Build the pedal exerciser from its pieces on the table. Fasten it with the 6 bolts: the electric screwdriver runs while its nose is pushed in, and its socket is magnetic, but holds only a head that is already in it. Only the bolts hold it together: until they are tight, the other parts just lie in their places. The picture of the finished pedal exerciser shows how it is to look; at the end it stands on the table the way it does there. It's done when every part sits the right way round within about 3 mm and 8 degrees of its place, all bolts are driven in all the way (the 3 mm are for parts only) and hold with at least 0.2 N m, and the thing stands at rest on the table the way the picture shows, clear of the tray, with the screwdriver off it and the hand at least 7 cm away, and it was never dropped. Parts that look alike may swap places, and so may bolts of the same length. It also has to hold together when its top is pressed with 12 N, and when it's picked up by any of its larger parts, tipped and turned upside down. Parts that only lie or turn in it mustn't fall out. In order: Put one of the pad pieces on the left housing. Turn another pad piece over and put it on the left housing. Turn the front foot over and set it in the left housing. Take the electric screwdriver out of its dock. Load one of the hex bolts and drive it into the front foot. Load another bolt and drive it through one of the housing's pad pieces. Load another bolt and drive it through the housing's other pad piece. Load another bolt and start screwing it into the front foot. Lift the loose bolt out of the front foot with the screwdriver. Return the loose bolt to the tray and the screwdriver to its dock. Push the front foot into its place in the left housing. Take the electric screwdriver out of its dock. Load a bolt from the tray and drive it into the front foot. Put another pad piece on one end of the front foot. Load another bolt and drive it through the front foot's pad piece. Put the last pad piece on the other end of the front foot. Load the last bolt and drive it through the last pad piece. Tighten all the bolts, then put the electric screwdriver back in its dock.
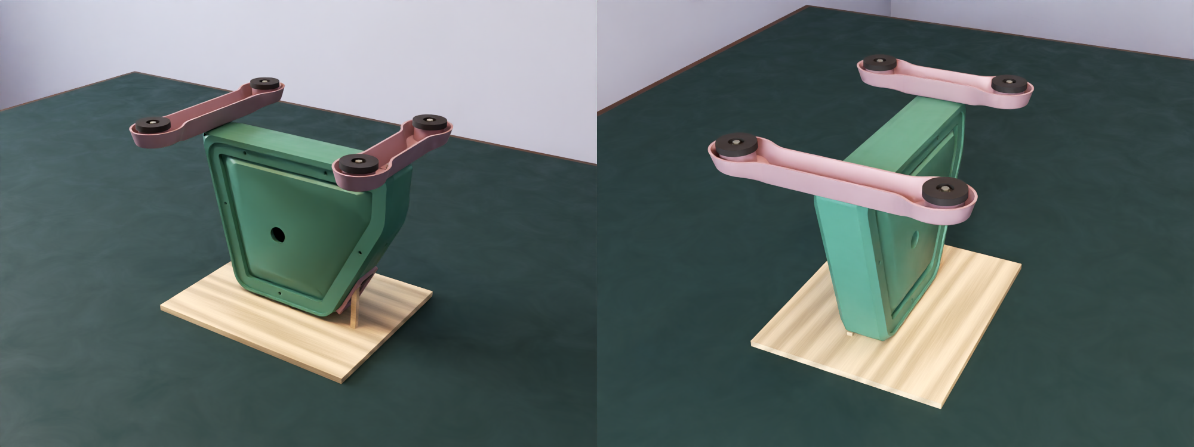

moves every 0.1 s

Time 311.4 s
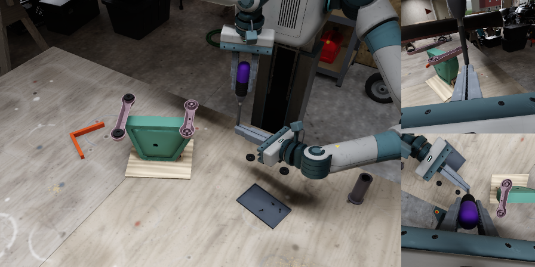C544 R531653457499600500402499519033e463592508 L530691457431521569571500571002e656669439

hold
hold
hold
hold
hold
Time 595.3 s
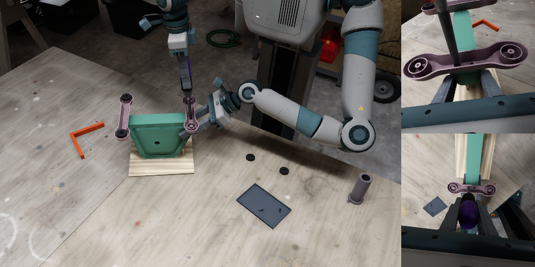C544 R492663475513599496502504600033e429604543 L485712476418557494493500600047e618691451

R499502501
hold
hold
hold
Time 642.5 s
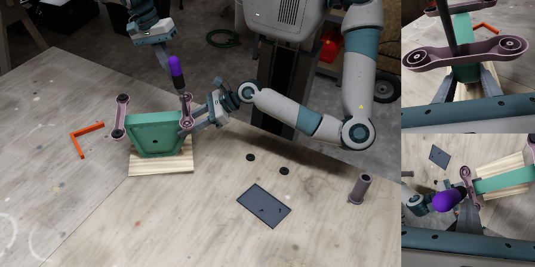C544 R482662481536592487415538536000e421623562 L484710476417556494492500600047e618690452

hold
hold
hold
hold
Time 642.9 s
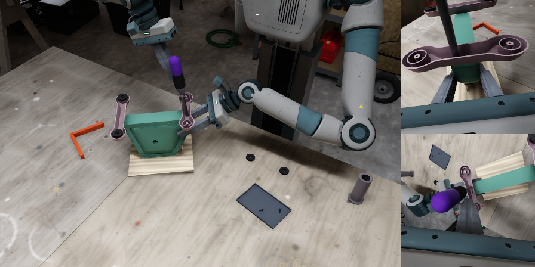C544 R482662481536592487415538536000e421623562 L484710476417556494493500600047e618690451

hold
hold
hold
hold
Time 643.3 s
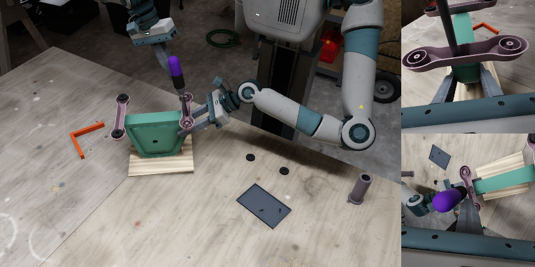C544 R482662481536592487415538536000e421623562 L484710476417555494493500600047e618690451

hold
hold
hold
hold
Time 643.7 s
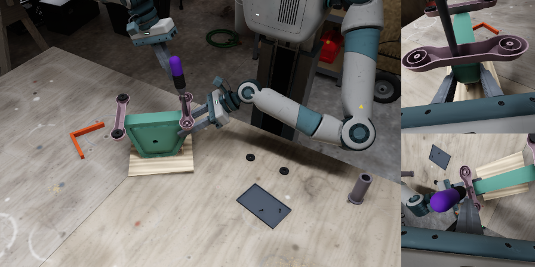C544 R482662481536592487415538536000e421623562 L484710476417556494493500600047e618690451

hold
hold
hold
hold
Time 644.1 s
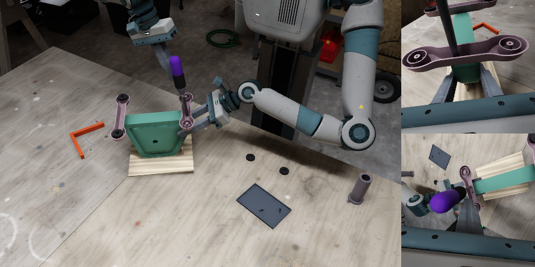C544 R482662481536592487415538536000e421623562 L484710476417555494493500600047e618690452

hold
hold
hold
hold
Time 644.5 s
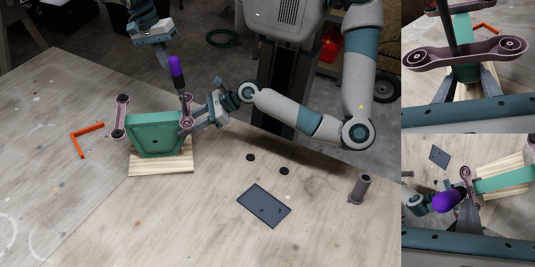C544 R482662481536592487415538536000e421623562 L484710476417555494492500600047e618690452

hold
hold
hold
hold
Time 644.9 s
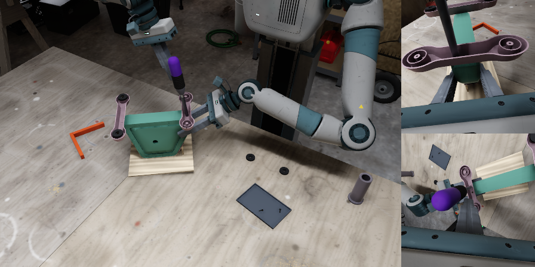C544 R482662481536592487415538536000e421623562 L484710476417555494492500600047e618690452

hold
hold
hold
hold
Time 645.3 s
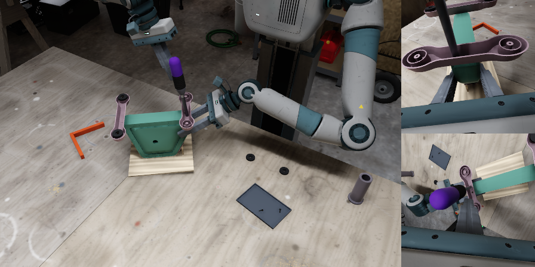C544 R482662481536592487415538536000e421623562 L484710476417555494493500600047e618690452

hold
hold
hold
hold
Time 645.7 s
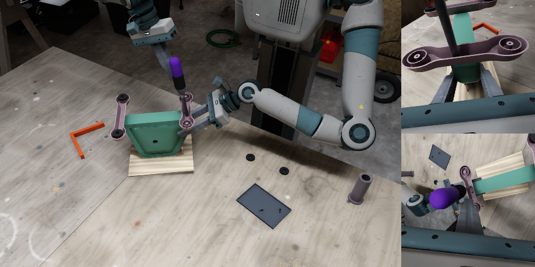C544 R482662481536592487415538536000e421623562 L484710476417555494493500600047e618690451

hold
R501497501
R500495501
R497492502
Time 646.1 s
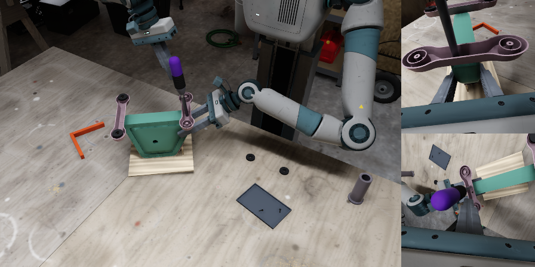C544 R482661481536592487415538536000e421623562 L484710476417555494493500600047e618690452

R494488502
R490483504
R488477504
R486471505
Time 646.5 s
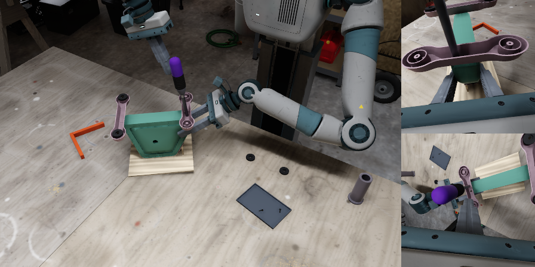C544 R479657481536592487415538536000e420621563 L484710476417555494493500600047e618690452

R486465506
R486461506
R486458506501501500540
R487459506502505500540
